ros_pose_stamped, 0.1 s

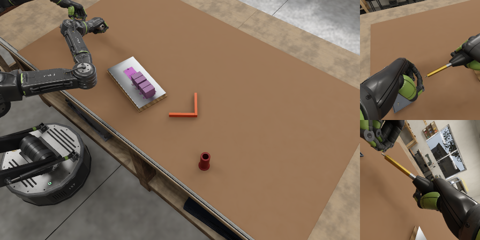R 620 -124 883, 42 -23 -88, 90 24 37, 0, tips 36 65 101, 20 36 70, 5 35 70, -9 30 65, -22 30 62. L 591 37 882, -25 -47 -85, -97 5 26, 0, tips 18 -41 105, 19 -51 108, 7 -43 68, -10 -42 60, -22 -40 55. Base. Camera -36 -1171 1863, 42 35 -84, 64 -77 0
right_pose: {position: {x: 0.6198, y: -0.1242, z: 0.8832}, orientation: {x: 0.614, y: 0.749, z: 0.045, w: 0.246}}
right_gripper: {position: 0.0000}
right_thumb: {thumb_x: 0.0359, thumb_y: 0.0654, thumb_z: 0.1014}
right_index: {index_x: 0.0199, index_y: 0.0361, index_z: 0.0700}
right_middle: {middle_x: 0.0054, middle_y: 0.0349, middle_z: 0.0696}
right_ring: {ring_x: -0.0088, ring_y: 0.0304, ring_z: 0.0646}
right_little: {little_x: -0.0217, little_y: 0.0302, little_z: 0.0620}
left_pose: {position: {x: 0.5908, y: 0.0365, z: 0.8821}, orientation: {x: 0.685, y: -0.675, z: 0.079, w: 0.264}}
left_gripper: {position: 0.0000}
left_thumb: {thumb_x: 0.0179, thumb_y: -0.0409, thumb_z: 0.1052}
left_index: {index_x: 0.0192, index_y: -0.0509, index_z: 0.1075}
left_middle: {middle_x: 0.0068, middle_y: -0.0435, middle_z: 0.0678}
left_ring: {ring_x: -0.0099, ring_y: -0.0417, ring_z: 0.0605}
left_little: {little_x: -0.0217, little_y: -0.0405, little_z: 0.0550}
base: {forward: 0.0000, left: 0.0000, turn_left: 0.000}

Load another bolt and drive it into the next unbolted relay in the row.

right_pose: {position: {x: 0.6153, y: -0.1423, z: 0.8901}, orientation: {x: 0.612, y: 0.750, z: 0.030, w: 0.251}}
right_thumb: {thumb_x: 0.0334, thumb_y: 0.0702, thumb_z: 0.0988}
right_index: {index_x: 0.0217, index_y: 0.0431, index_z: 0.0551}
right_middle: {middle_x: 0.0046, middle_y: 0.0429, middle_z: 0.0585}
right_ring: {ring_x: -0.0104, ring_y: 0.0414, ring_z: 0.0540}
right_little: {little_x: -0.0206, little_y: 0.0402, little_z: 0.0501}
left_pose: {position: {x: 0.5848, y: 0.0522, z: 0.8720}, orientation: {x: 0.716, y: -0.653, z: 0.075, w: 0.235}}
left_thumb: {thumb_x: 0.0179, thumb_y: -0.0439, thumb_z: 0.1032}
left_index: {index_x: 0.0197, index_y: -0.0485, index_z: 0.1045}
left_middle: {middle_x: 0.0063, middle_y: -0.0436, middle_z: 0.0687}
left_ring: {ring_x: -0.0099, ring_y: -0.0412, ring_z: 0.0614}
left_little: {little_x: -0.0215, little_y: -0.0405, little_z: 0.0552}
